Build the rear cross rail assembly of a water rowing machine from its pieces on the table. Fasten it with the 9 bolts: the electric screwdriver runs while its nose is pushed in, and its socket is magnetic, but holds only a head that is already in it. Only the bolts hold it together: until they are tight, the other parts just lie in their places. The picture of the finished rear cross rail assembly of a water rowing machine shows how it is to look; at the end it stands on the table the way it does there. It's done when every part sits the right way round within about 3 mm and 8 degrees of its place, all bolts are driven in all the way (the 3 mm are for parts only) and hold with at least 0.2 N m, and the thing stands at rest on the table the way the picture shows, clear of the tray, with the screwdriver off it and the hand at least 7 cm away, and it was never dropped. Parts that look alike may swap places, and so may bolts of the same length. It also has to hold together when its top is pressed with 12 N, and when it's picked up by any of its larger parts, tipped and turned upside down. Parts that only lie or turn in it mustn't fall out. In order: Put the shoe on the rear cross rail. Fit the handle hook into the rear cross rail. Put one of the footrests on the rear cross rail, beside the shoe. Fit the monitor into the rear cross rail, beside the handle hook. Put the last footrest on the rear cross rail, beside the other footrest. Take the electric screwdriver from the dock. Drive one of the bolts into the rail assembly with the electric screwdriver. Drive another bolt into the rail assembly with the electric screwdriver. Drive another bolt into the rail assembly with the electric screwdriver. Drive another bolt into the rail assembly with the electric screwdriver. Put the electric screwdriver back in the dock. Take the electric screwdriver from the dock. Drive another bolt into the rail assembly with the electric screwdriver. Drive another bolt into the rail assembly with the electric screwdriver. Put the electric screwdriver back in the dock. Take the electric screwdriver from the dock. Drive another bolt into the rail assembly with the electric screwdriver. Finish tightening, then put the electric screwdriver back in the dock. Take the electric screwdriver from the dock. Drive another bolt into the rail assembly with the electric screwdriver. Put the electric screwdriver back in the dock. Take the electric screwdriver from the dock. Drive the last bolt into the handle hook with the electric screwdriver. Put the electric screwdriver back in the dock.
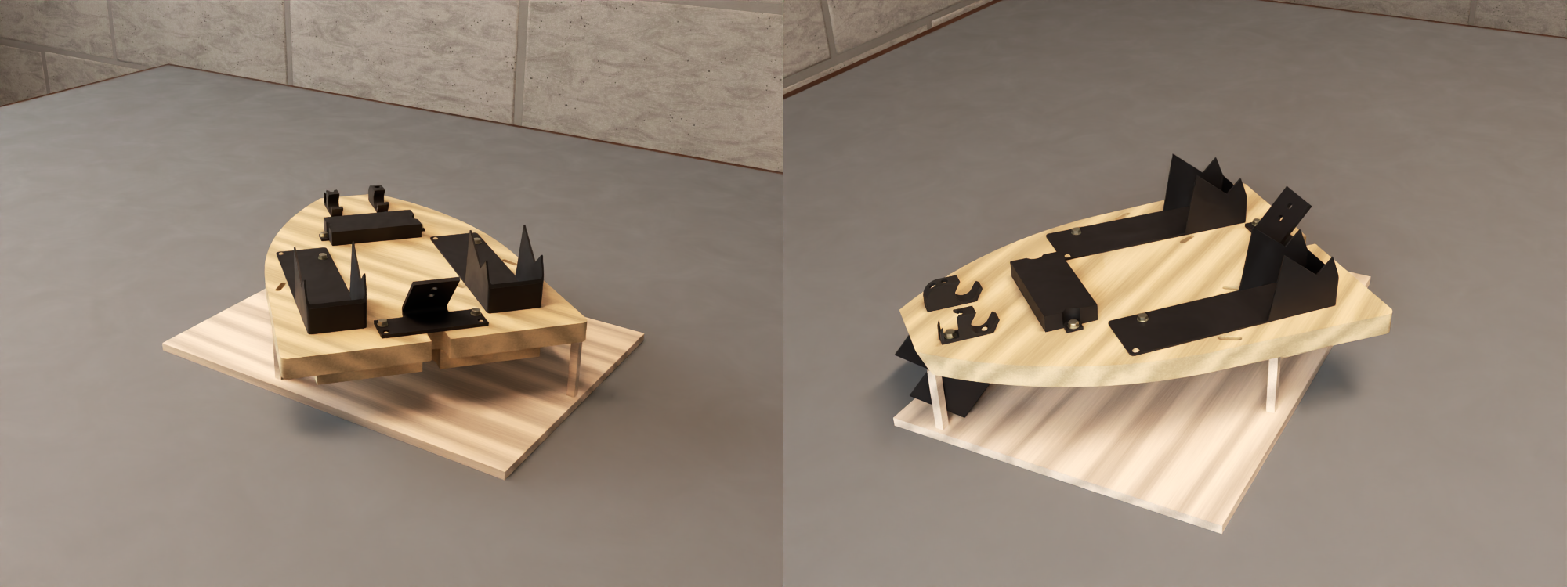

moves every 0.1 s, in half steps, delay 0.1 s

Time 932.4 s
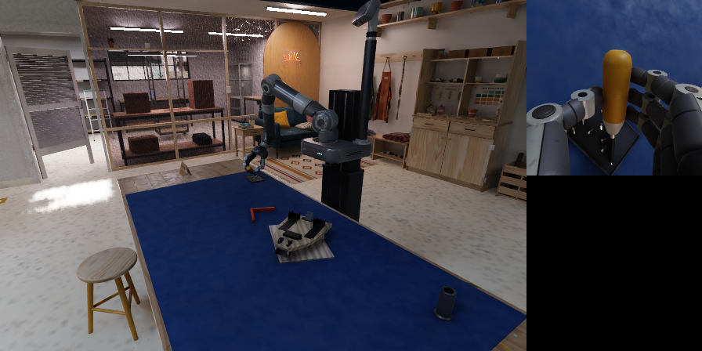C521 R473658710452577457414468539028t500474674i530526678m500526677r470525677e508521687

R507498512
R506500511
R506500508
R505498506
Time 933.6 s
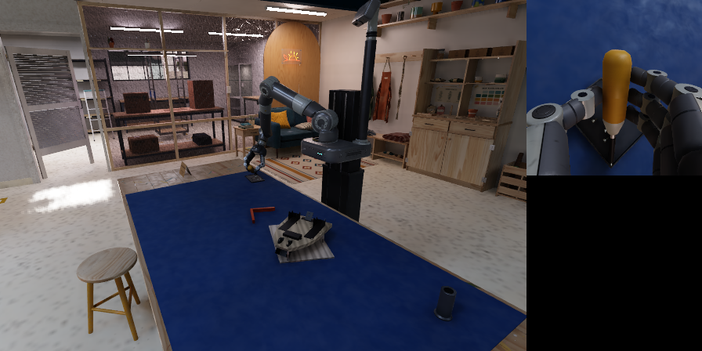C521 R474658714469581450406484531028t500474674i530526678m500526677r470525677e505525686

R495500504493480469500
R494500502493480469500
R495500504493478469500
R495500504493480469500
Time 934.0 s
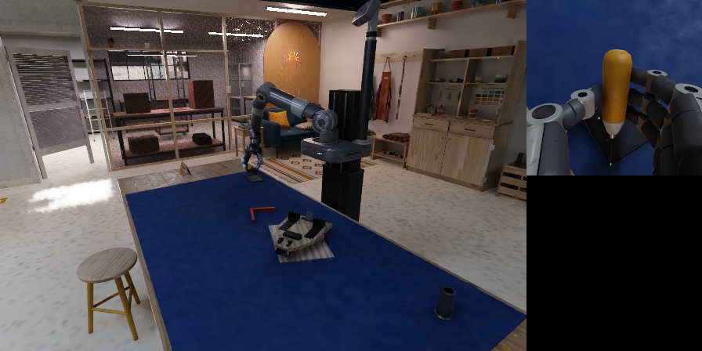C521 R474658714499582443402510515028t500474674i530526678m500526677r470525677e499536685

R495500504496480470500
R497500503494478471500
R497498503494482474500
R498496504497490484500
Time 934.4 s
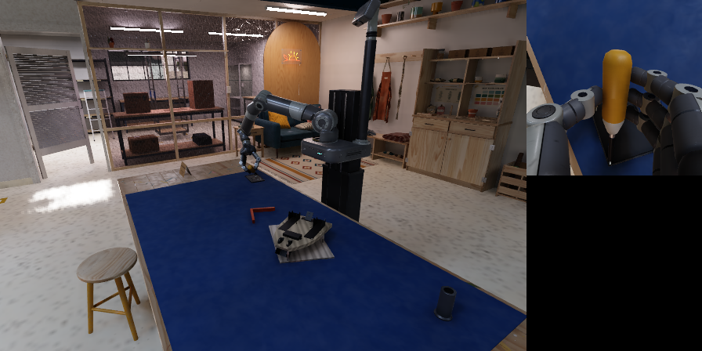C521 R474657714526576441405532499028t500474674i530526678m500526677r470525677e496548686

R500494503
R500494500
R500494497
R498492491
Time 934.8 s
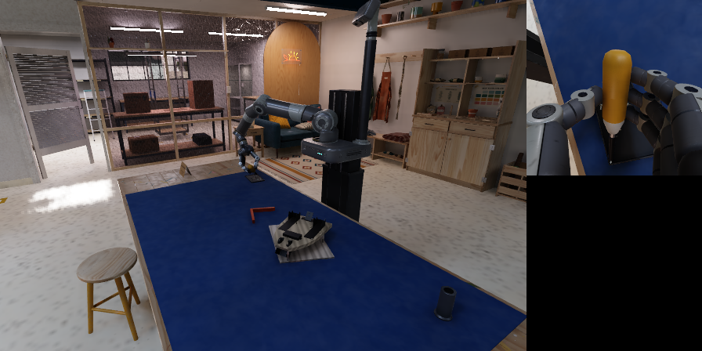C521 R474657714531574441407536496028t500474674i530526678m500526677r470526677e496549686

R497490487
R496490483
R495492481
hold
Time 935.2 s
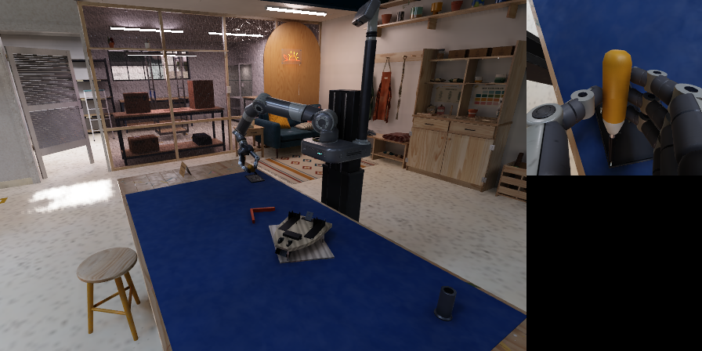C521 R473655711531574441407536496028t500474674i530526678m500526677r470526677e495546683

hold
hold
R500498500
hold
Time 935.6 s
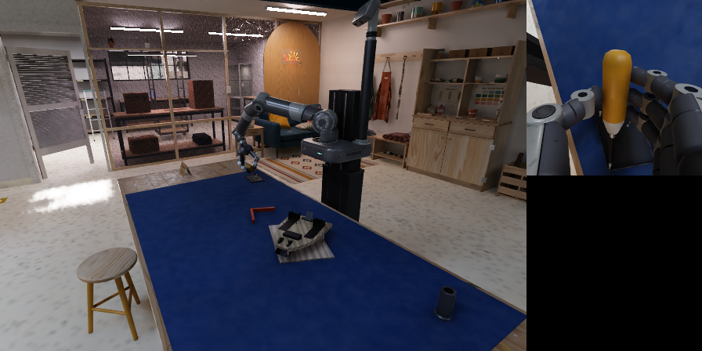C521 R473655710531574441407536496028t500474674i530526678m500526677r470526677e495546683

hold
hold
hold
hold
hold
hold
hold
hold
hold
hold
hold
Rt500522492
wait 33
Rt500522491
hold
hold
hold
hold
hold
hold
hold
hold
hold
hold
hold
Rr500487496
hold
hold
hold
hold
hold
hold
hold
hold
hold
hold
hold
hold
hold
hold
hold
hold
hold
hold
hold
hold
hold
Ri500486495
hold
hold
Ri500487496
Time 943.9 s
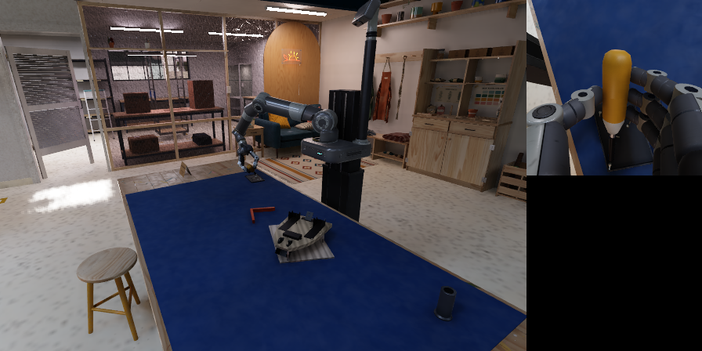C521 R473655710531574441407536496028t500474675i530526678m500526678r470526678e495546683

hold
hold
hold
hold
hold
hold
hold
hold
hold
hold
hold
hold
hold
hold
hold
hold
hold
hold
hold
hold
hold
hold
hold
hold
hold
hold
hold
hold
hold
hold
hold
hold
hold
hold
hold
hold
hold
hold
hold
hold
hold
hold
hold
hold
hold
hold
hold
hold
hold
hold
hold
hold
hold
hold
hold
hold
Rm500489497
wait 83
R503498500501502504500
R504496499503508516500
R507494499505514525500e509448485
R512496498507516528500
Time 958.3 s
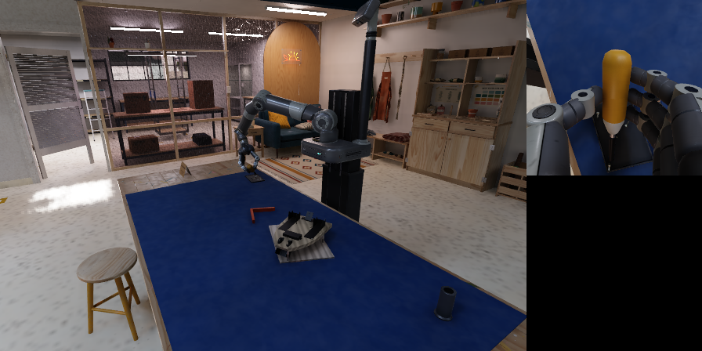C521 R473655710520578441403526502028t500474675i530526678m500526678r470526678e496540682

R509498498507516528500
R509496498506514529500
R510496500504514527500
R512496498506514526500
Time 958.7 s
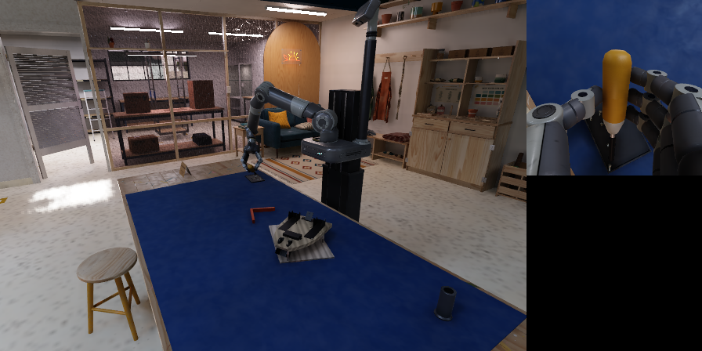C521 R475655710495582443401504514028t500474675i530526678m500526678r470526678e500529681

R510500502505512522500
R506504508
R502508512
R502510512500500500500
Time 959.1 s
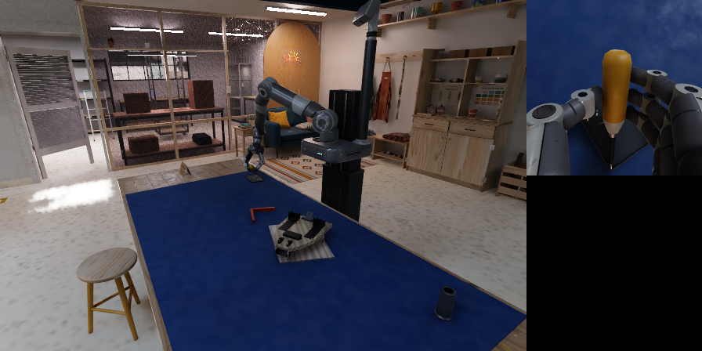C521 R476656711484582446402494519028t500474675i530526678m500526678r470526678e503526684

R503508510
R502502509
R501500507
hold
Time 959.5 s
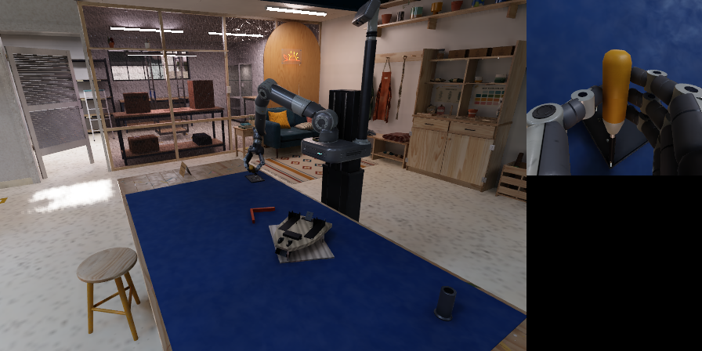C521 R476657713484582446402494519028t500474675i530526678m500526678r470526677e503527685

R503500503
hold
R501500502501504507500
R503500500502512519500
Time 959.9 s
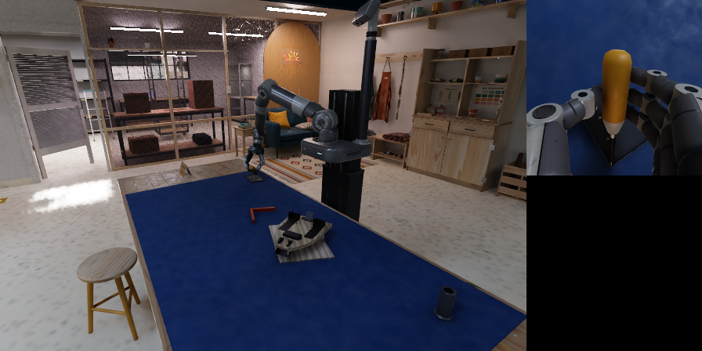C521 R476658713483582446402493520028t500474675i530526678m500526678r470526677e503528685

R507498499504518527500
R506498498504520530500
R506500498504520530500
R504500499504520530500
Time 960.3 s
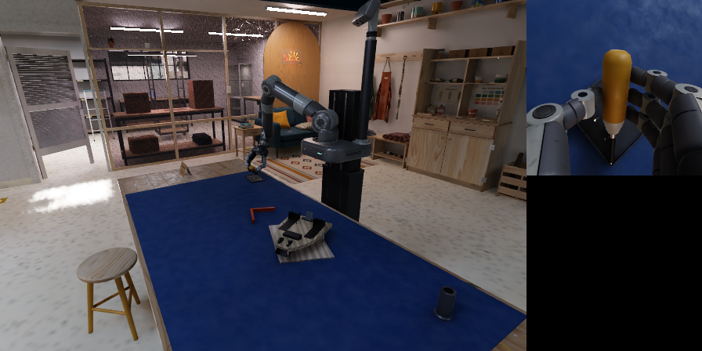C521 R476658713457578454410470533028t500474675i530526678m500526678r470526677e510521691

R506500498504520530500
R506500498504520530500
R506498498504520530500
R504498499504520530500t500523491
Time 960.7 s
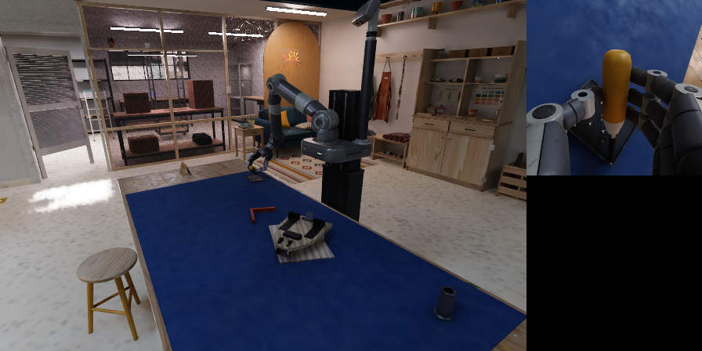C521 R477658713434566465426450544028t500474675i530526678m500526678r470526677e518520699

R506496501502516524500
R503494500
R502494499
R500496497500500500500
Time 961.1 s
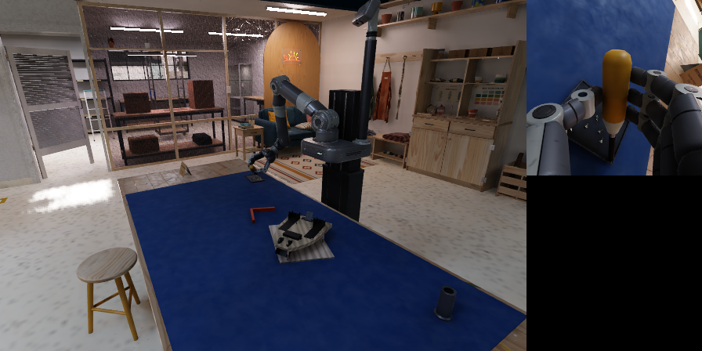C521 R477657713425559471435442548028t500474675i530526678m500526678r470526677e522522703

R501496494
R500494490
R497492484
R498490481
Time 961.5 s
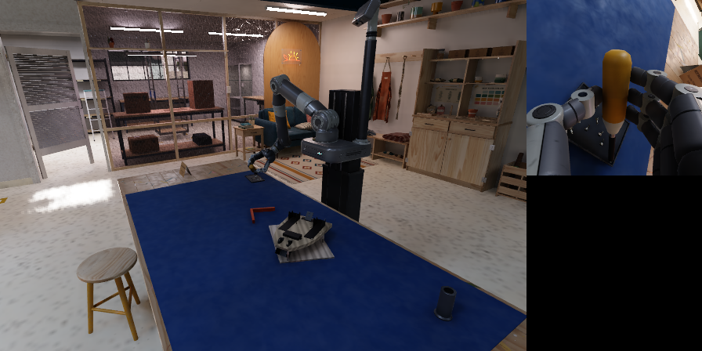C521 R477656712425559471435442549028t500474675i530526678m500526678r470526677e521521703

R497492484
hold
R500498497
hold
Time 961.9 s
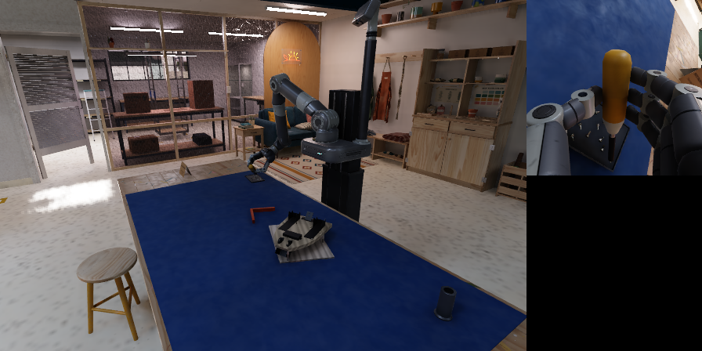C521 R476655709425559471435442549028t500474675i530526678m500526678r470526677e521519701

hold
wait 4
Ri500486495
hold
hold
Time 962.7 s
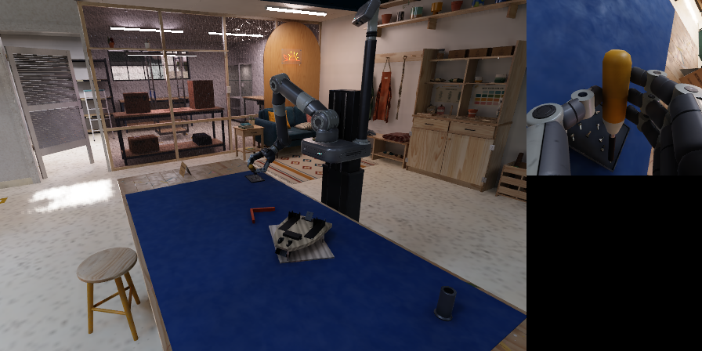C521 R476655709425559471435442549028t500474675i530526678m500526678r470526677e521519701

hold
hold
hold
hold
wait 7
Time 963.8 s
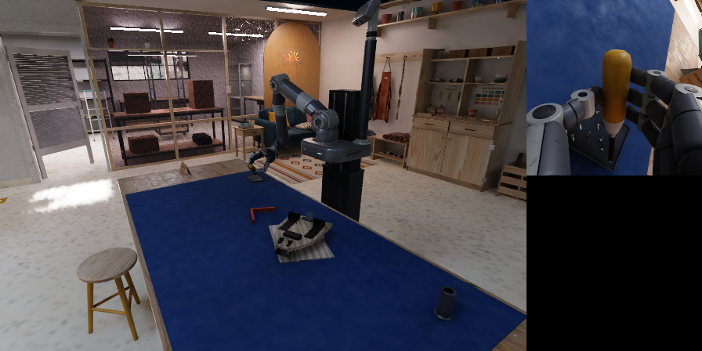C521 R476655709425559471435442549028t500474675i530525678m500526678r470526677e521519701

Rm500490497
hold
hold
hold
hold
hold
hold
Ri500487496
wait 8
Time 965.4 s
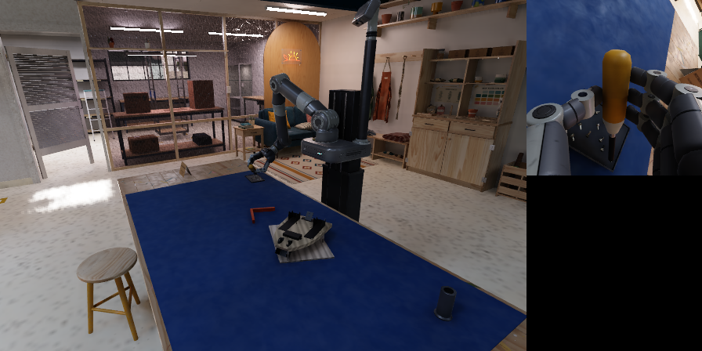C521 R476655709425559471435442549028t500474675i530526678m500526678r470526677e521519701

hold
hold
hold
hold
hold
hold
hold
hold
hold
hold
hold
hold
hold
hold
Rt500523490
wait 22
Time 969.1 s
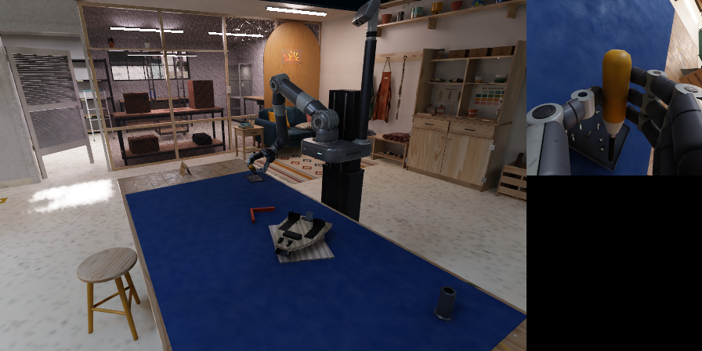C521 R476655709425559471435442549028t500474675i530526678m500526678r470526677e521519701

hold
hold
hold
hold
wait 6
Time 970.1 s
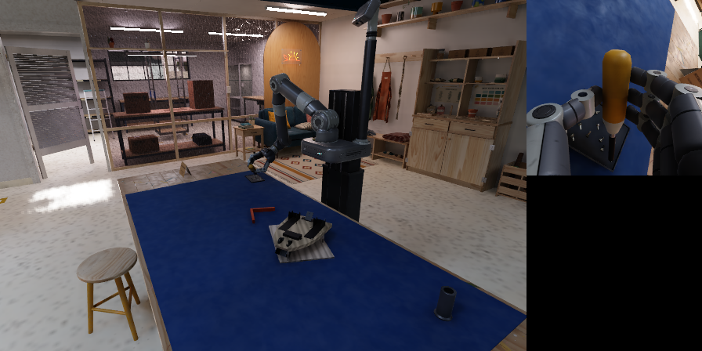C521 R476655709425559471435442549028t500474675i530526678m500526678r470526677e521519701

hold
hold
hold
hold
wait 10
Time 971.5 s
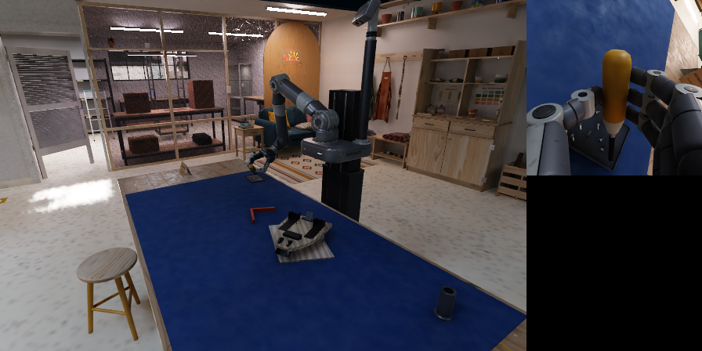C521 R476655709425559471435442549028t500474675i530526678m500526678r470526677e521519701

hold
hold
hold
hold
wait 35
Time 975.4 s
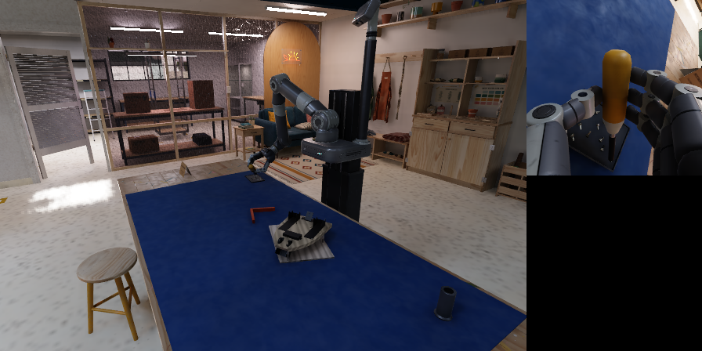C521 R476655709425559471435442549028t500474675i530526678m500526678r470526677e521519701

hold
hold
hold
hold
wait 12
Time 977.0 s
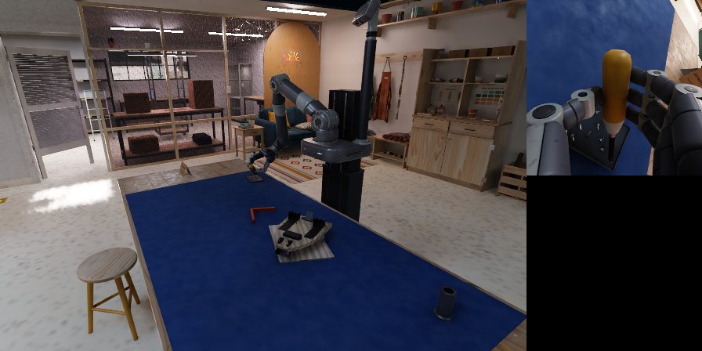C521 R476655709425559471435442549028t500474675i530526678m500526678r470526677e521519701

hold
hold
hold
hold
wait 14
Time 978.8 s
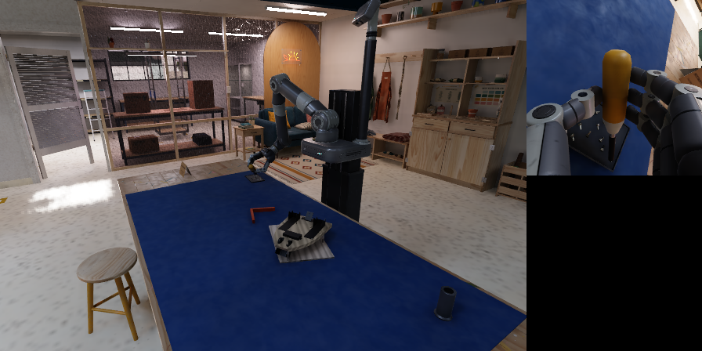C521 R476655709425559471435442549028t500474675i530526678m500526678r470526677e521519701

hold
hold
hold
hold
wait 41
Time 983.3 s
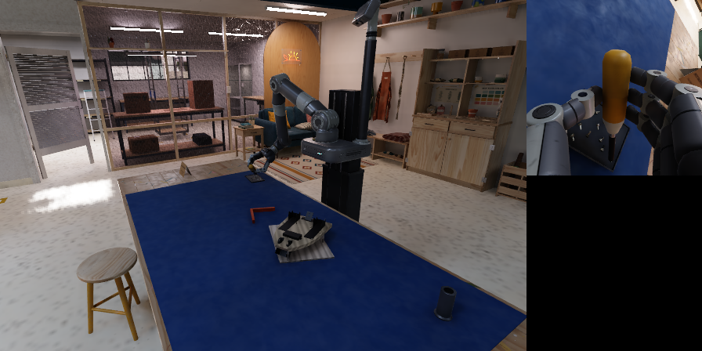C521 R476655709425559471435442549028t500474675i530526678m500526678r470526677e521519701

hold
hold
hold
hold
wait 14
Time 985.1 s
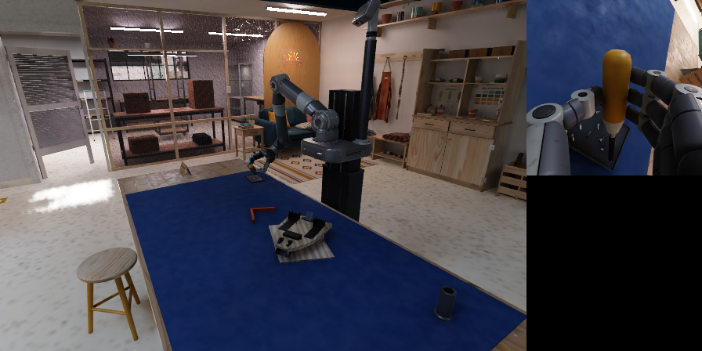C521 R476655709425559471435442549028t500474675i530526678m500526678r470526677e521519701

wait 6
Rr500488496
hold
hold
hold
hold
hold
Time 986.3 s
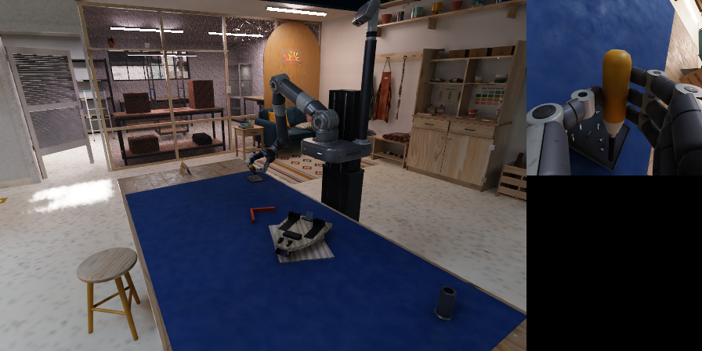C521 R476655709425559471435442549028t500474675i530526678m500526678r470526677e521519701

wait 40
R497494497
R494488492500498500500
R486478480498496501500
R478470464495494504500
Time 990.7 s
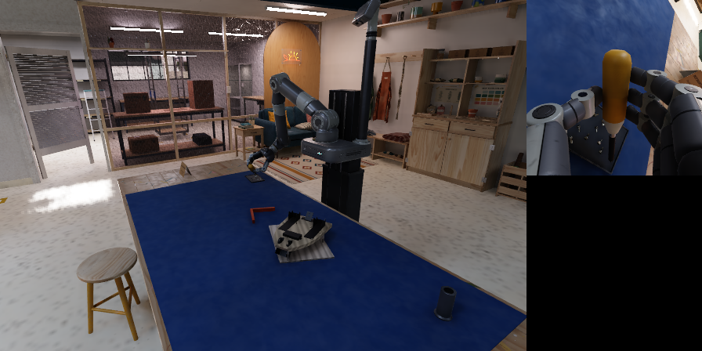C521 R475653707425559469434442548028t500474675i530526678m500526678r470526677e521517699

R468466446493492504500
R463466430490488503500
R461468421490486503500
R462472420490486503500
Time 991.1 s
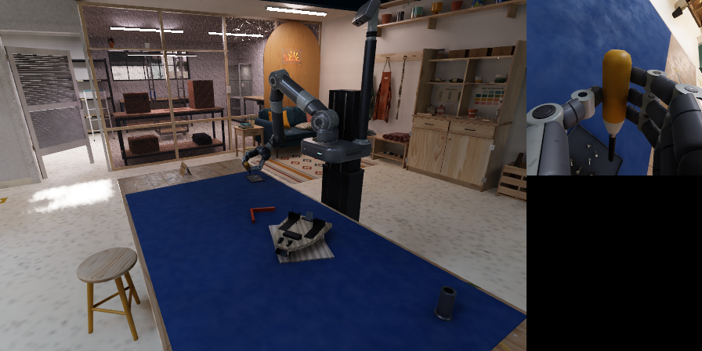C521 R468647694426555461432443547028t500474675i530526678m500526678r470526677e520514695

R467474419487486503500
R470474416487486503500
R471476415488486502500
R474476412488486502500
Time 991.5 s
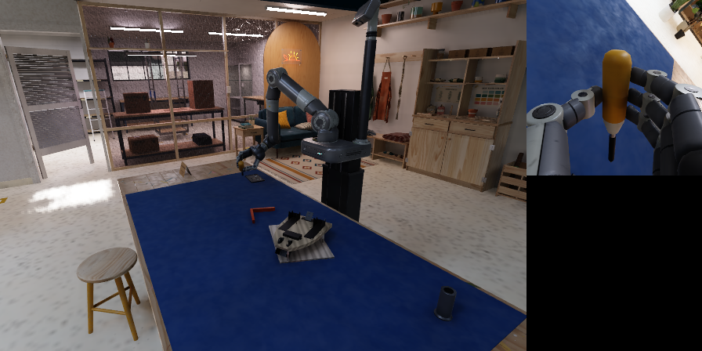C521 R460641675430549448429446545028t500474674i530526678m500526678r470526677e517511688

R477476410488486502500
R482478409487486500500
R487480409487486500500
R489480408487486500500
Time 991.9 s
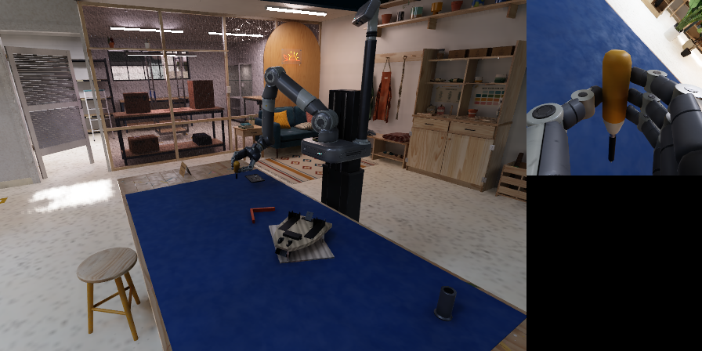C521 R455636652437543435424450541028t500474674i530526678m500526678r470526677e513509680

R495478409487486500500
R499476408486486499500
R500476406487486497500
R503480407487486497500
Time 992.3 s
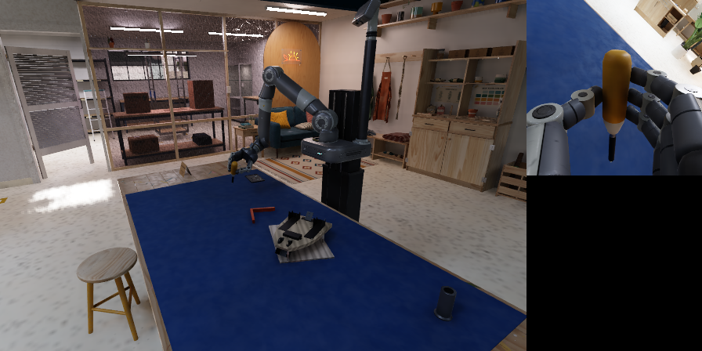C521 R454631631445537425419455537028t500475674i530526678m500526678r470526677e510508673

R509482407487484497500t500523490
R514482408487484497500
R517482411487486497500
R517484411486486496500
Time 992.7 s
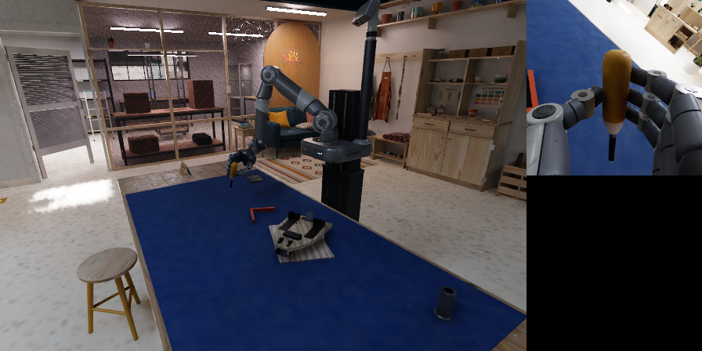C521 R457627610455531416414460532028t500475674i530526678m500526678r470526677e507508667

R518486412488484495500
R522484414488484495500
R528482412488484495500
R535484414489484493500
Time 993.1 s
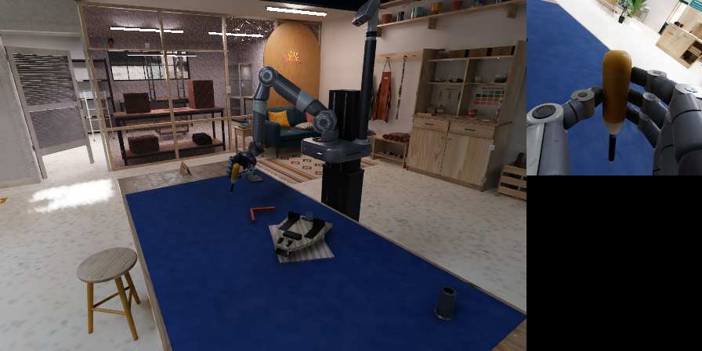C521 R462623590467524409409467525028t500475674i530526678m500526678r470526677e504510660

R539484416489486493500
R543484417489486493500
R547488419488484492500
R550490420488484492500
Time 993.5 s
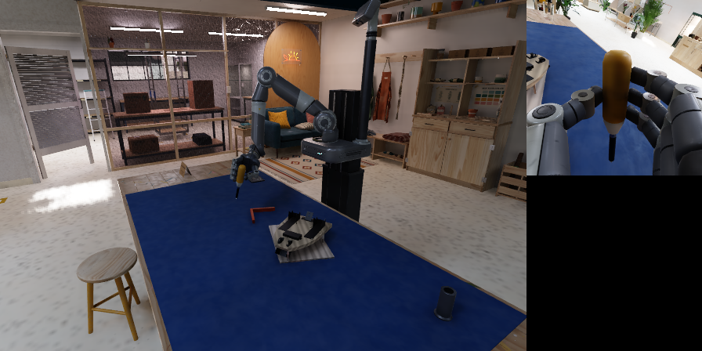C521 R471621573477518404405473518028t500475674i530526678m500526678r470526677e502510655

R553490423490484490500
R555490426490484490500
R558490429490484490500r500487496
R562492431491482489500
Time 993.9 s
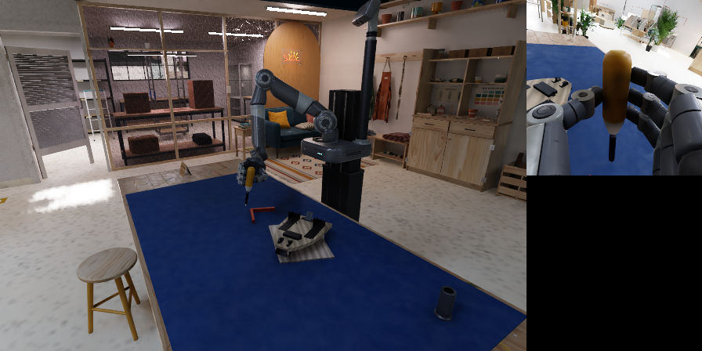C521 R485618553492510401402483506028t500475674i530526678m500526678r470526677e498515646

R563494432491482489500
R566494432491484489500
R569498436491484489500
R574500439493482488500
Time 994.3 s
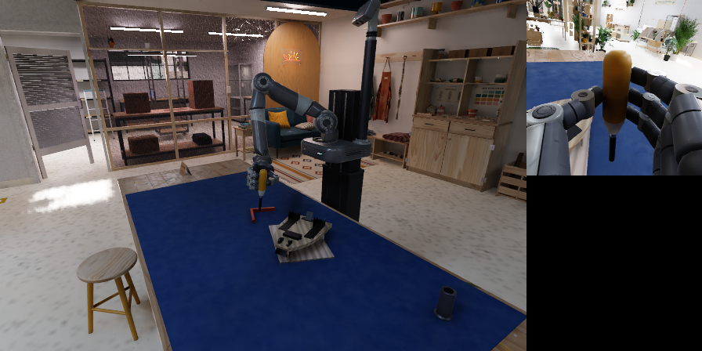C521 R500617538506504400401491494028t500475674i530526678m500526678r470526677e494520638

R570506447494484489500
R561514455494486489500
R544520466496488493500
R529524479499492496500
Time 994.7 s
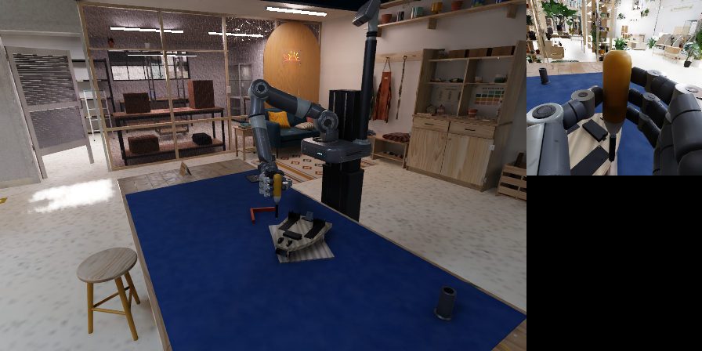C521 R513620528516499401401498484028t500475674i530526678m500526678r470526677e491527632

R515522490
R505518496499500498500
R500510500
R500504500
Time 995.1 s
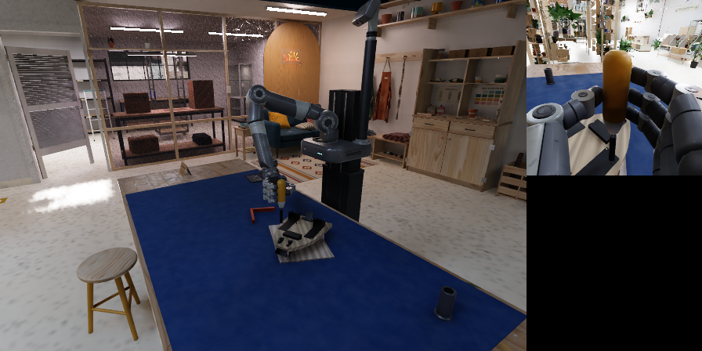C521 R516624526518497402402500482028t500475674i530526678m500526678r470526677e489534629

R500500500
hold
hold
hold
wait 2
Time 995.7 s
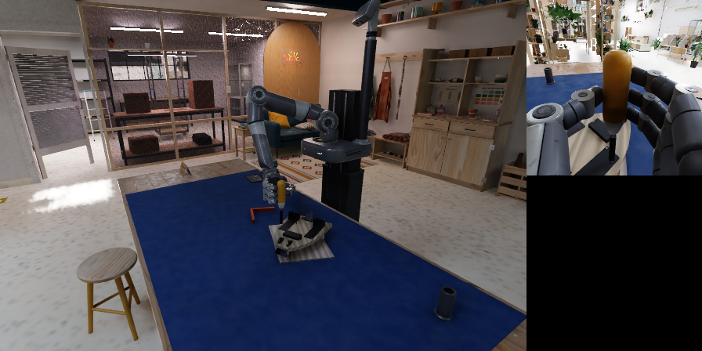C521 R516625526518498402402500482028t500475674i530526678m500526678r470526677e489534629

hold
hold
Ri500486495
hold
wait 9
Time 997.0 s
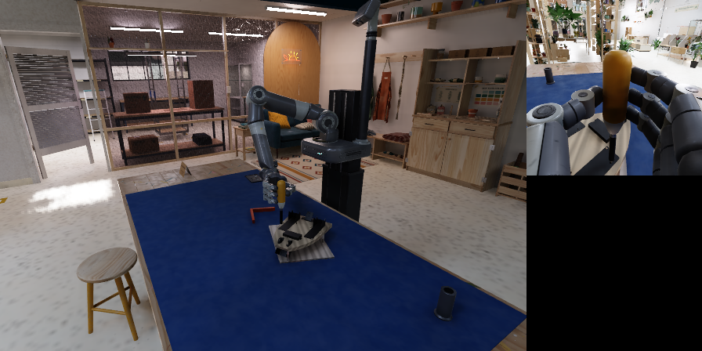C521 R516625526518498402402500482028t500475674i530526678m500526678r470526677e489534629

hold
hold
hold
hold
hold
Rt500522491
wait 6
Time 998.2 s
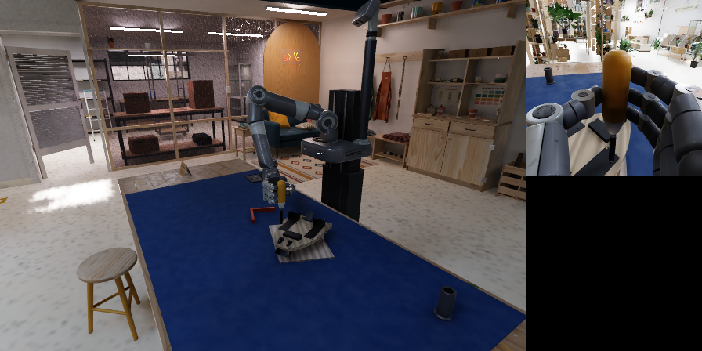C521 R516625526518498402402500482028t500475674i530526678m500526678r470526677e489534629

hold
hold
hold
hold
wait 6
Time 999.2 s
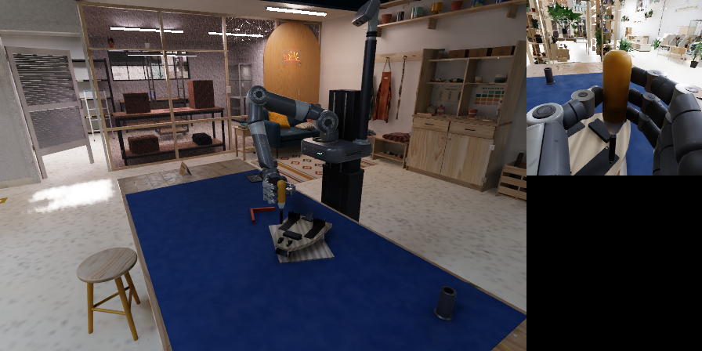C521 R516625526518498402402500482028t500475674i530526678m500526678r470526677e489534629

hold
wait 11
Rm500489497
hold
hold
